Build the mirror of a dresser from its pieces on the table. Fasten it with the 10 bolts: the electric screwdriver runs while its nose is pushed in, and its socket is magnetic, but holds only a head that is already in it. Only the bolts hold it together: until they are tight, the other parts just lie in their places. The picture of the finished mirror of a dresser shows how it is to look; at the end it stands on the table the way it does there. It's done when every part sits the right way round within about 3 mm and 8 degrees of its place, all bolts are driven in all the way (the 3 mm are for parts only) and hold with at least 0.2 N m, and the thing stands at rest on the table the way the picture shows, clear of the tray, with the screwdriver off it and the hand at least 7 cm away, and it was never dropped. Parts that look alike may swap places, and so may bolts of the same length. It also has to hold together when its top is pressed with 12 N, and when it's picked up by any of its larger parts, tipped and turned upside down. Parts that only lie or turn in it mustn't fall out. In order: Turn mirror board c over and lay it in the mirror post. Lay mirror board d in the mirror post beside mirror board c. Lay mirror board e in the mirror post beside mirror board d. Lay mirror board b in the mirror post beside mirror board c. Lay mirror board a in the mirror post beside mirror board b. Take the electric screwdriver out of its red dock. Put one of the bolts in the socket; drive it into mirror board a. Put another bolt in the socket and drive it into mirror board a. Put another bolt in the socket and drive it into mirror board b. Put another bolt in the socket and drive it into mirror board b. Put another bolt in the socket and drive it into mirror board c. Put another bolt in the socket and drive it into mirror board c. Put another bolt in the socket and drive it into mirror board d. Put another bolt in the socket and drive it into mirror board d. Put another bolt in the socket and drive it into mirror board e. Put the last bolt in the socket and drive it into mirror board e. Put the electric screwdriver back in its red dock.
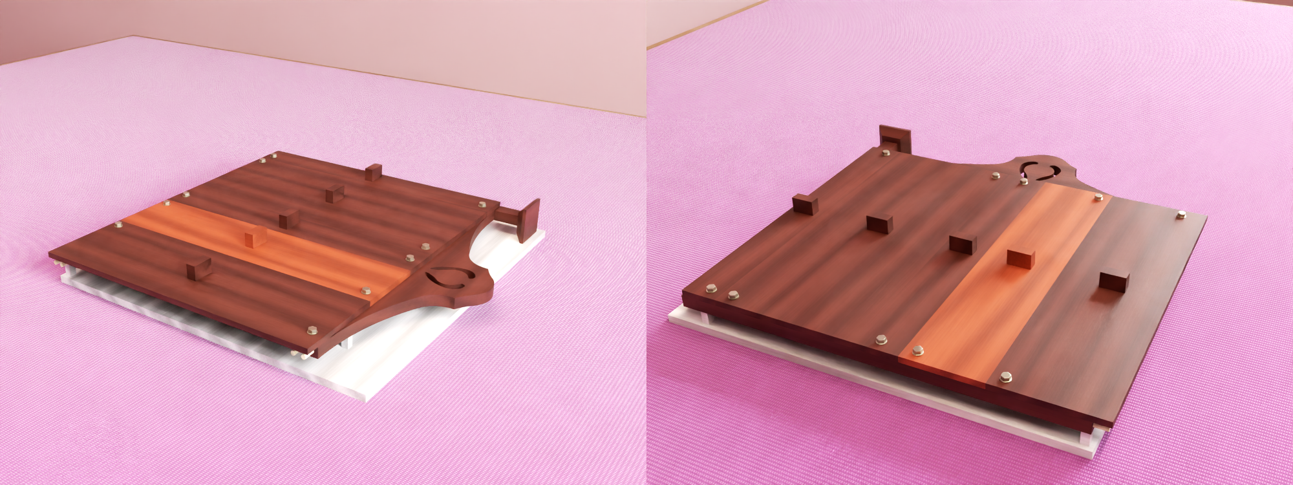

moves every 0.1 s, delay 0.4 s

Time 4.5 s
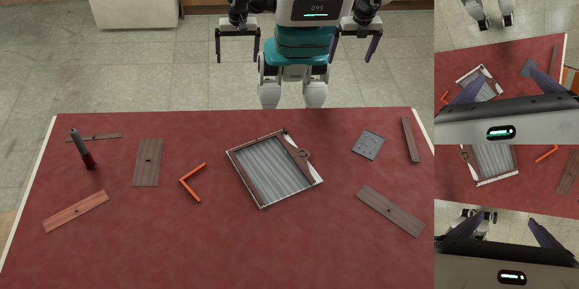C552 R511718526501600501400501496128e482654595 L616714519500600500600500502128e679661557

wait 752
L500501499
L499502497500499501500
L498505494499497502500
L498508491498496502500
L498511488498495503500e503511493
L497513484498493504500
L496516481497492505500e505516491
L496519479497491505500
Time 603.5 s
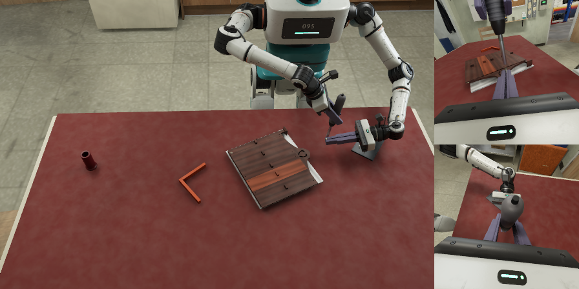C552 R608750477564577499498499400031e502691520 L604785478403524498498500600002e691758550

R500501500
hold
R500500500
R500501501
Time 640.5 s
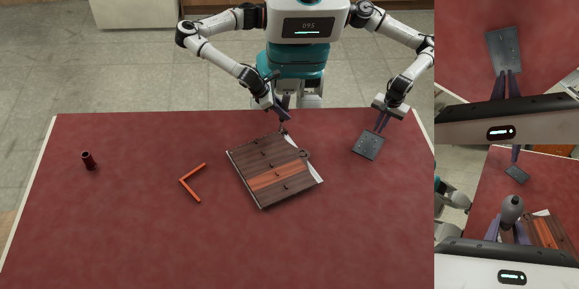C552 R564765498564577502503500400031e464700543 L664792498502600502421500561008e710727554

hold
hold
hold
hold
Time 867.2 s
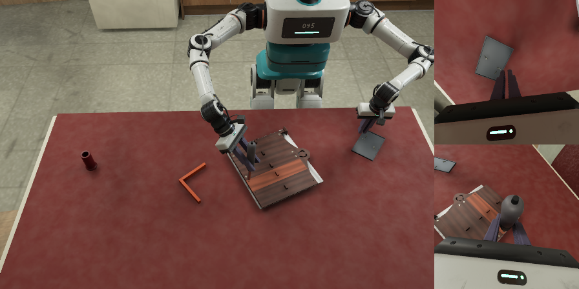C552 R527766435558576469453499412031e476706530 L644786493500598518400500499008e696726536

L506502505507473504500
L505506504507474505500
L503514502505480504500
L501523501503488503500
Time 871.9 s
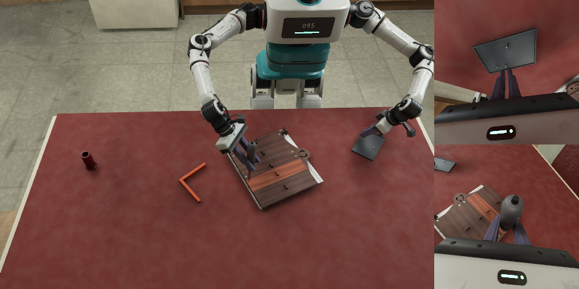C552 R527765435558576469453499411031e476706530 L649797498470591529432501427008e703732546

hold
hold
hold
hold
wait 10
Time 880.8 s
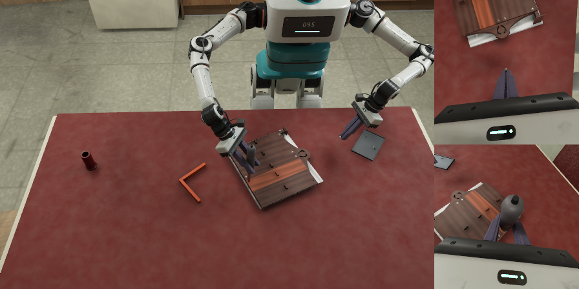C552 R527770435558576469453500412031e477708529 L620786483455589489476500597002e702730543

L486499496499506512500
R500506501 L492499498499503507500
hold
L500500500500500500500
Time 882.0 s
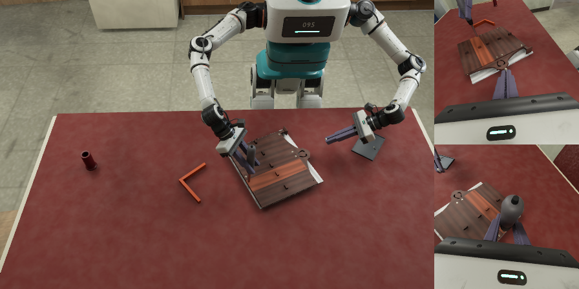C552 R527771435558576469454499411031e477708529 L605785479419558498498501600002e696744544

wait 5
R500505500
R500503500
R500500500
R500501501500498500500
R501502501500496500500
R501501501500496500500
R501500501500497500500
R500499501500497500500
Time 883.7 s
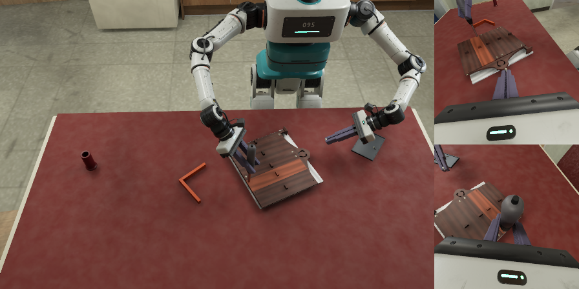C552 R527770435559576472458499409031e478709528 L605785478419559498498501600002e696744544

R500486500
R500492500
hold
hold
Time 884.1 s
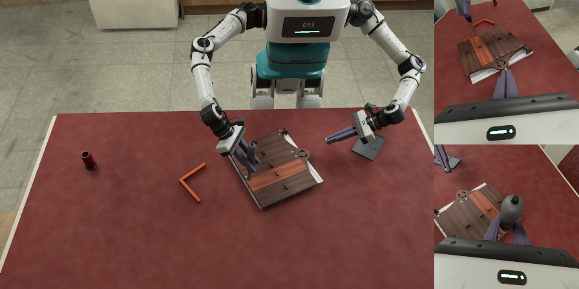C552 R527767435559576473460499408031e479708528 L605785478419559498498501600002e696744544

hold
hold
hold
hold
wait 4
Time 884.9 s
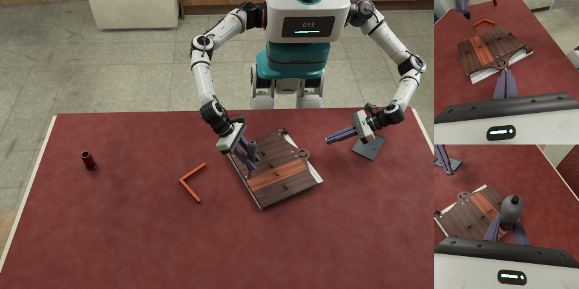C552 R527764435559576473460499408031e479706528 L605785478419559498498500600002e696744544

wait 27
R502496502
R506491504
R514484508
R523478512500499500500
R532479517500497500500
R540485521500494499500
R544491523501493499500
R545493523501492500500
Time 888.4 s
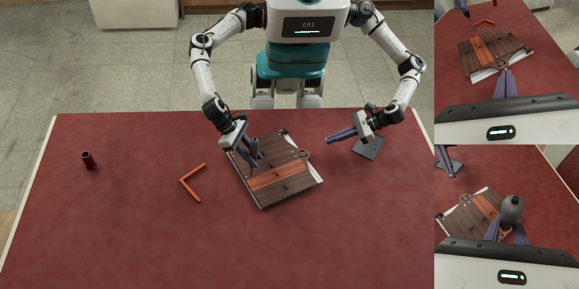C552 R530761437559576473460499409031e477704529 L604785478419559498498500600002e696744544

R546494524500491500500e509490495
R546496524500492500500
R545496524500492500500
R545495524500492500500 L500500500
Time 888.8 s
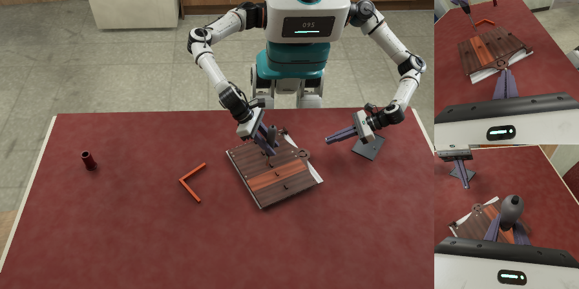C552 R547754446561576478466500406031e477699530 L605785478419559498498500600002e696744544

R546494524500492499500
R546494523500492499500
R545494523500492500500
R545495524500491500500
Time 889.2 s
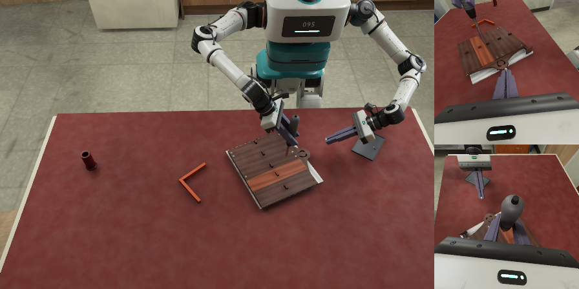C552 R567753456563576486478500402031e482696528 L605785478419559498498501600002e696744544

R543495523500492500500
R538497520500494500500
R530498516500496499500
R521500511
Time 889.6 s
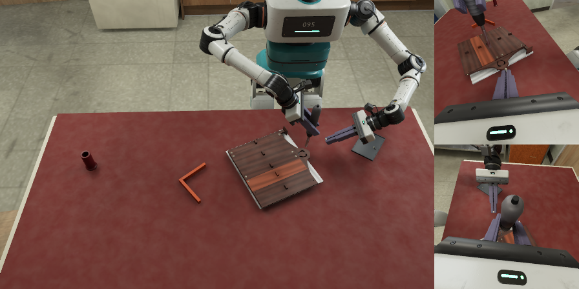C552 R588751467564576494491500400031e490693523 L605785478419559498498500600002e696744544

R512500506
hold
hold
R499499500
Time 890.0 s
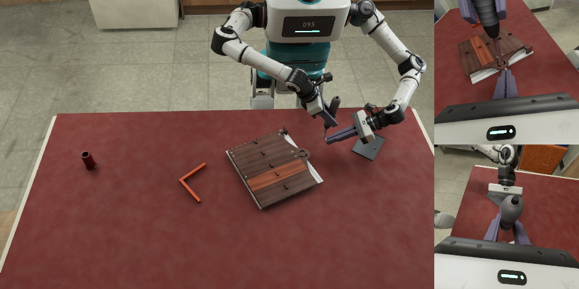C552 R603750475564576500500500400031e500691519 L605785478419559498498500600002e696744544

hold
hold
hold
hold
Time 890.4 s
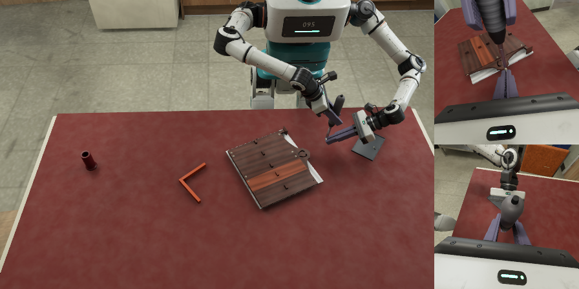C552 R608750477565576500501500400031e502691519 L605785478419559498498501600002e696744544

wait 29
R500501500
R500504500
R500506500
R500504501 L500499500
R500502500
R499501500
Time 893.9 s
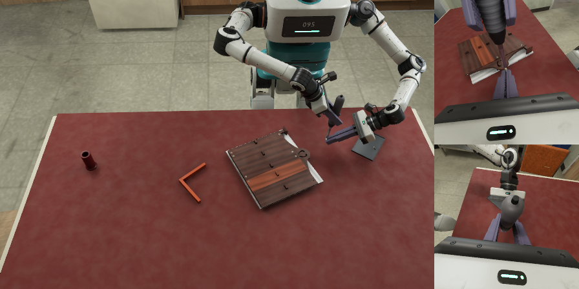C552 R608751477565576500501500400031e502691519 L605785478419559498498501600002e696744544

R500501500
hold
R500500500
R499501500 L500500500
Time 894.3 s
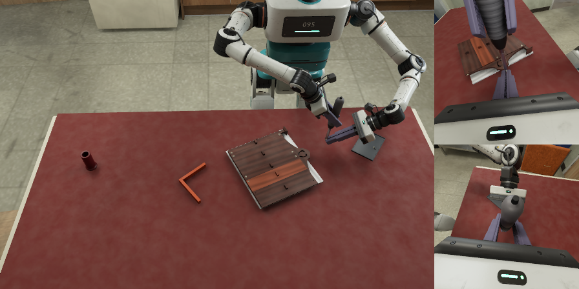C552 R608753477565576500501500400031e502692519 L605785478419559498498500600002e696744544

hold
R500501500
hold
hold
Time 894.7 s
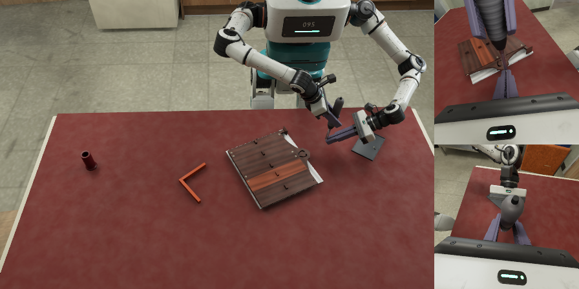C552 R608753477565576500501500400031e502693519 L605785478419559498498500600002e696744544

hold
hold
hold
hold
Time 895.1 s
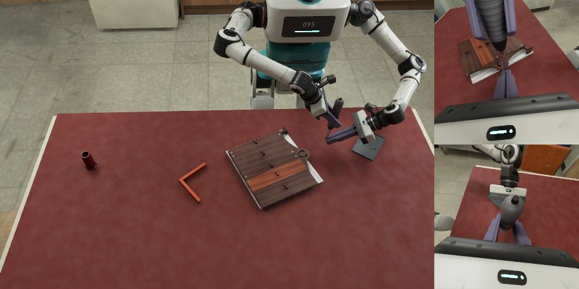C552 R608754477565576500501500400031e502693519 L605785478419559498498500600002e696744544

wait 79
L500500500500500500514
L500500500500500500507
hold
L500500500500500500496
hold
hold
R499499500
R495499500 L504497501500501500500
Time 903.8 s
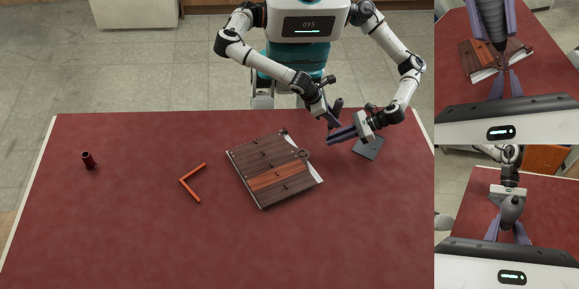C552 R608754477565576500501500400031e502693518 L605785478419559498498500600016e696744544

R488498500 L511494502500502499500
R481498492 L516495505500508496500
R477500482500499500500 L517498509499517492500
R474503472 L518502512498523489503
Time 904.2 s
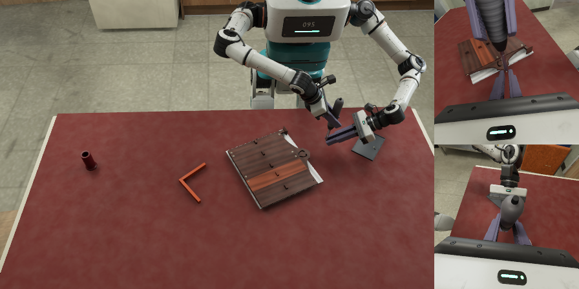C552 R608754477565576500501500400031e502693519 L605785478419559498498500600012e696744544

R473504466500499500500 L521504513498526488500
R472505464 L523503513496527488500
R473506465500499500500 L523503513494528488500
R479512473499499501500 L523504512493528488496
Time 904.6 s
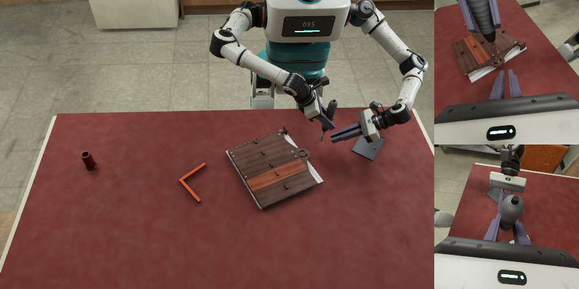C552 R600754473565576501501500400031e498695519 L611783481423564509512501599012e695741542

R488518484 L523503510493527489500
R495519492 L524502510492527490500
R498515497500500500500 L525502510490528491500
R500509500 L524503508489528492500
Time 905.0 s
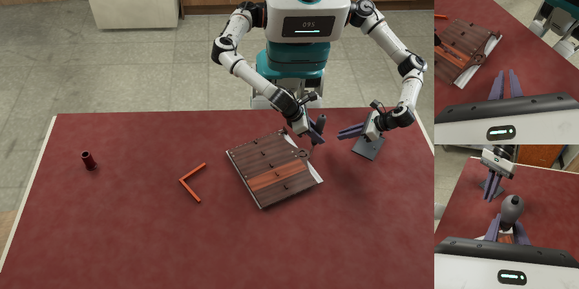C552 R588756458565576502503501400031e500701518 L621784486444577531550501586015e688735533

L523503507489527494500
L522502507488527495500
L522502506488527496500
L521502505488527498503
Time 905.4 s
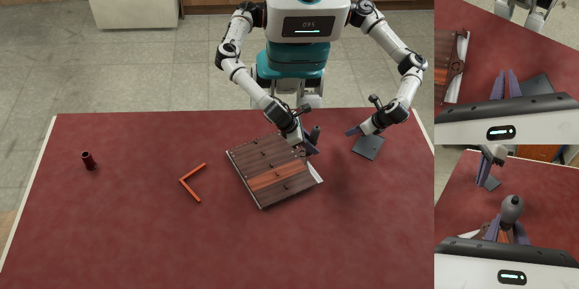C552 R585764453565576502504500400031e503706516 L631786490472588538582501558011e686730530

L520501505488527499500
R500499500 L519501505487527500500
L518501505488527502500
L517503505489526503497
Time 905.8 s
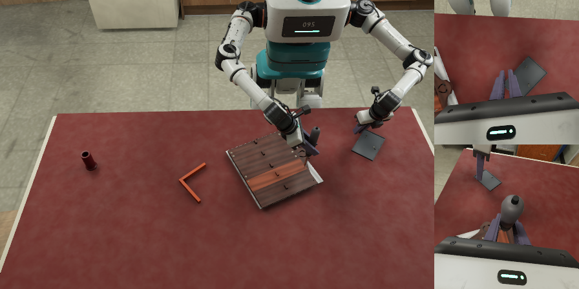C552 R585765453565576502504500400031e503707516 L640787493492595530597501524011e692727533

L516506505489525504500
L512514504492519504500
L507523503495512503500
L503524501498506501500
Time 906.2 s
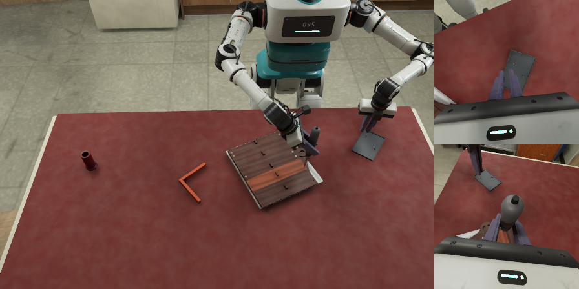C552 R585765453565576502504500400031e503707516 L649787495502600509597501477014e702725542

L501519500
L500511500
L499504500500500500503
L500501500500500500503
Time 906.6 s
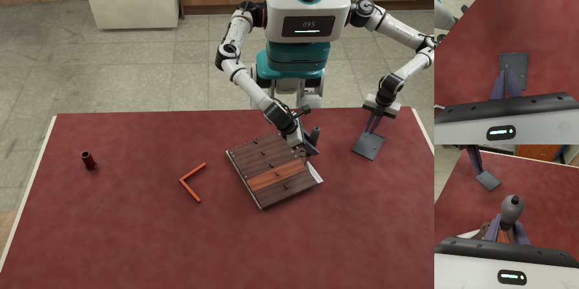C552 R585765453565576502504500400031e503707516 L654792496498600497587501451010e710726552

L500500500500500500503
L500500500500499500497
hold
L500499500500500500497
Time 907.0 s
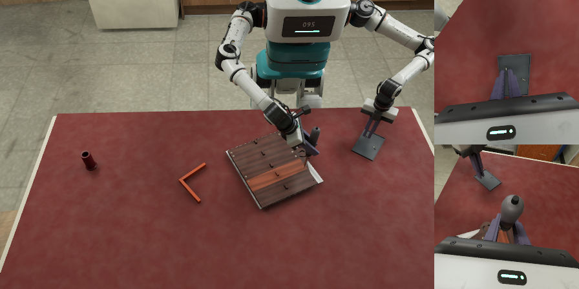C552 R585765453565576502504500400031e503707516 L655799496497600496585500448010e709728553

L500499501500500500497
hold
L500500500
hold
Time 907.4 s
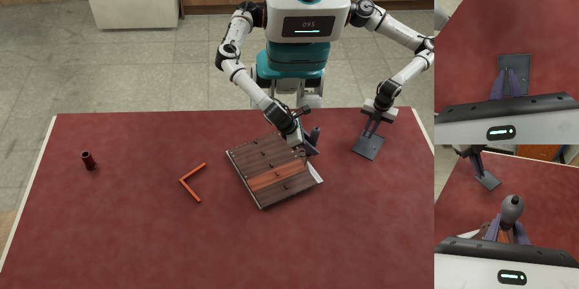C552 R585765453565576502504500400031e503707516 L655799496497600496586500449013e709728553

hold
L500500500499500500503
L500500500499500500503
L500500501500500500503
L500500501500500500503
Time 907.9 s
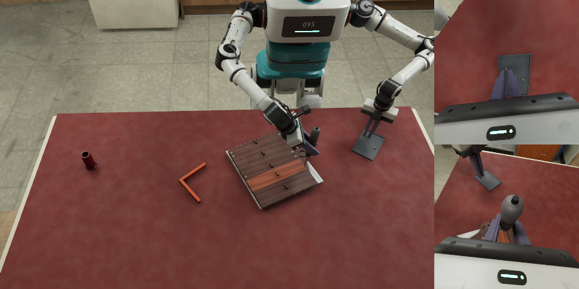C552 R585765453565576502504500400031e503707516 L655799497497600496586500449010e709728553

L500500500500500500497
hold
L500500500500501500497
L500500500500501500497
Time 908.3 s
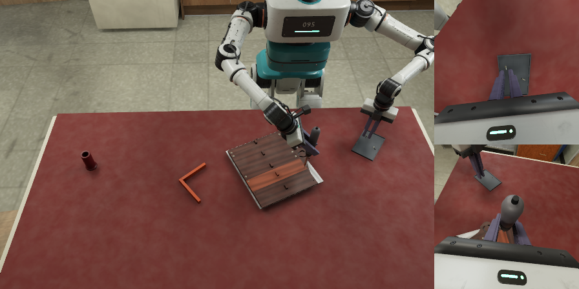C552 R585765453565576502504500400031e503707516 L655799497497600496586500449013e709728553

hold
hold
hold
hold
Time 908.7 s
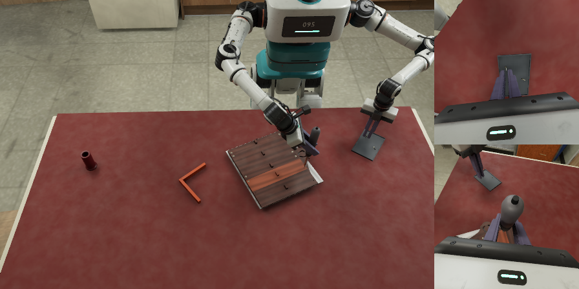C552 R585765453565576502504500400031e503707516 L655799497497600496586500449009e709728553

hold
hold
hold
hold
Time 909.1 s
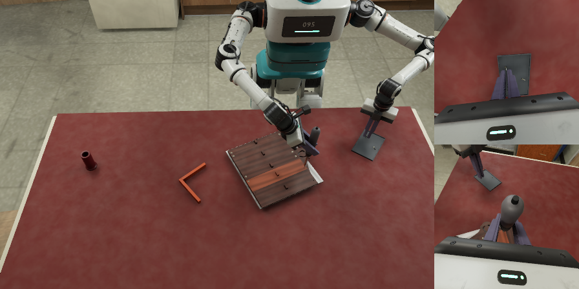C552 R585765453565576502504500400031e503707516 L655799497497600496585500448006e709728553

hold
hold
hold
hold
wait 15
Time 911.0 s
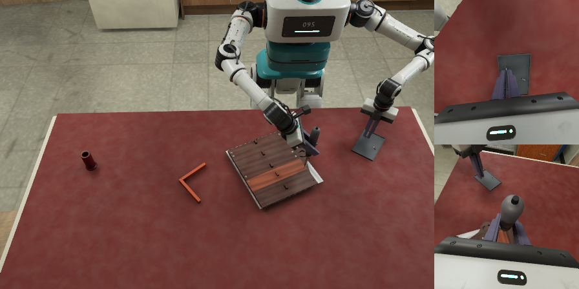C552 R585765453565576502504500400031e503707516 L655799497497600496585500448006e709728553

hold
hold
hold
hold
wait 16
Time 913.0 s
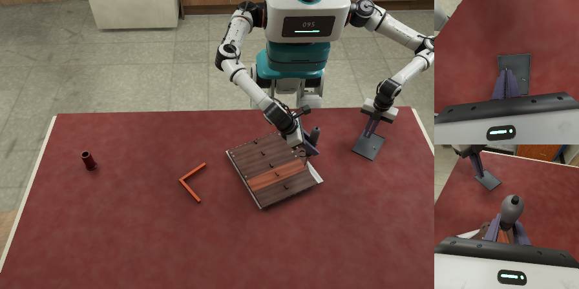C552 R585765453565576502504500400031e503707516 L655799497497600496585500448006e709728553

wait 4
R499500500 L500503500
R499501500 L499508500
R500503500 L499510501
R500503499 L500509501
L500506500
R500500500 L500504500
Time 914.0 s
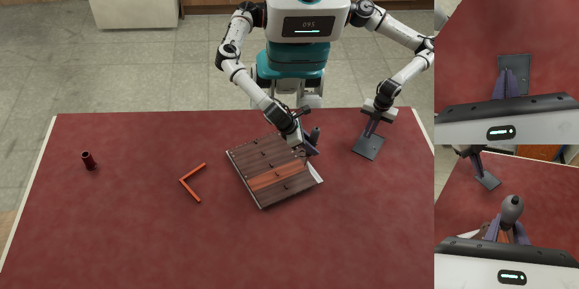C552 R585765453565576502504500400031e503707516 L655799496497600496585500448006e709728553

R500501501
L501501500500500500497
R499501500
R500501500
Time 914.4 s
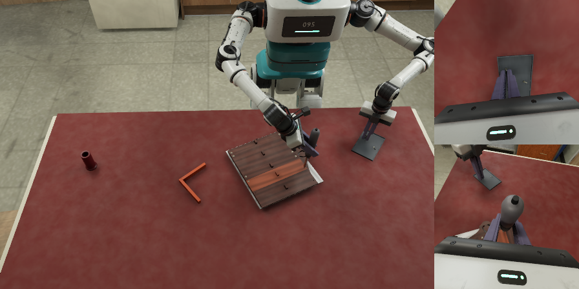C552 R585767453565576502504500400031e503708516 L654803497497600496585500448006e709729553

R500502500
R500502500
hold
hold
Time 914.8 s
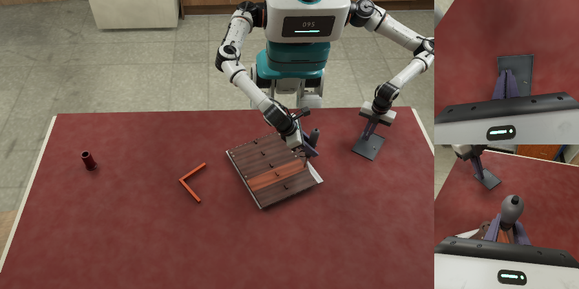C552 R585767453565576502504500400031e503708516 L654804497497600496585500448002e709729553

hold
hold
hold
hold
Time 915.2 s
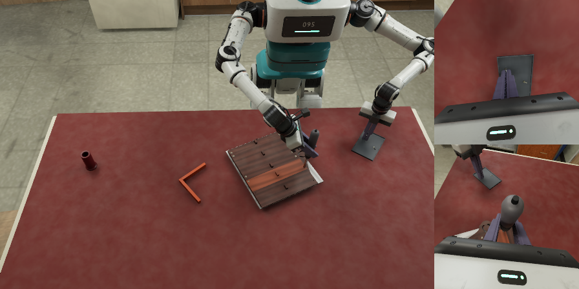C552 R585768453565576502504500400031e503709516 L654804497497600496585500448002e709729553

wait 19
R500501500 L500499500
R500503500 L500493500
R500505500 L500484500
R500507500 L500476499501499500500
R500508500 L496474499504495498500e496490488
L491481498508486496500
R500506500 L487490497512479495500
L484496496515477495500
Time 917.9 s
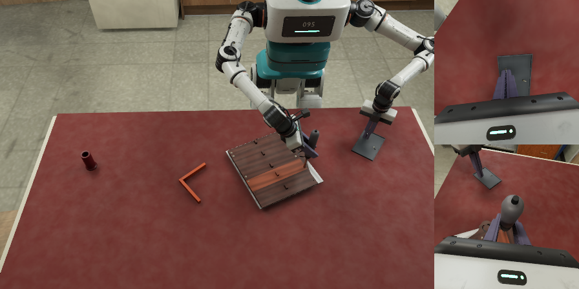C552 R585769453565576502503500400031e503709516 L655800497497600496585500448002e709728553

L482498496516476496500
R500507500 L481499497516475497500
L480499497516475499500e473497477
L480498496516476501500
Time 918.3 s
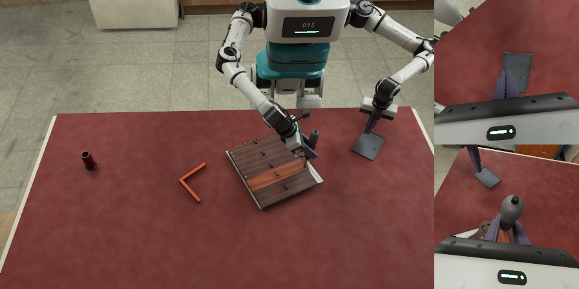C552 R585770453565576502503500400031e503710516 L652792496501600504592501461002e704726544

L479498495515476502500
L478498496515475503500
L478498495515475505500
R500506500 L478498494515475507500
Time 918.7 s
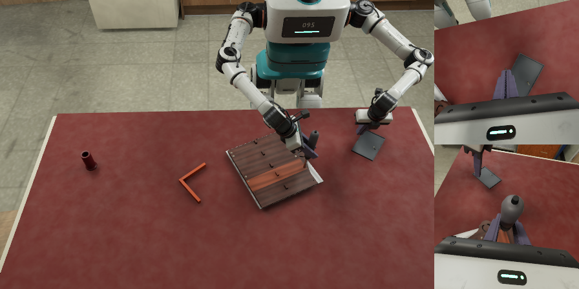C552 R585770453565576502503500400031e503710516 L643791495498595532600501503002e691727532

L477498493514475508500
L477497492512476509500
R500507500 L477497491511476511500
L476497490511475512500
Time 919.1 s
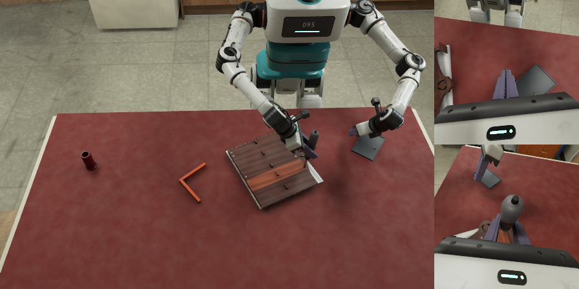C552 R585770453565576502503500400031e503710516 L633790493478584549591500540002e682729526

L476496489510475513500
L477496488508475514500
L478496487507475515500
L479496487506475515500
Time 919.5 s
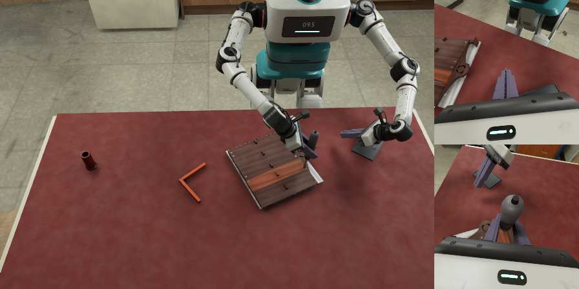C552 R585770453565576502503500400031e503710516 L623789490448568551570501571002e679735527

L480496487504476515500
L482496487502478514500
R500506500 L486497489501482512500
R500507500 L490498492501487509500
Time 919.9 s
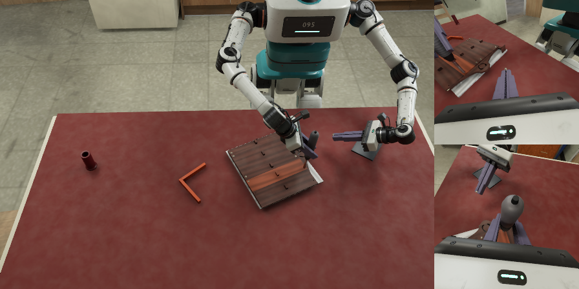C552 R585770453565576502503500400031e503710516 L613787485419548533538501593002e685743534

L494499495500492505500
L497499498500497502500
hold
hold
